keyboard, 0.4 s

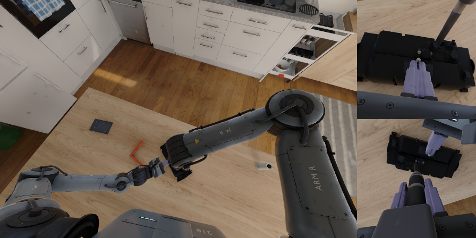R 5 645 33, -2 100 0, -83 -1 56, 30. L -58 795 33, 68 64 36, 48 -1 -88, 2. Base. Head 10 68. Camera 861, 0 93 38, 100 0 0

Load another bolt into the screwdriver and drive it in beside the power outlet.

R> r5 w1 x29 L> r2 x2
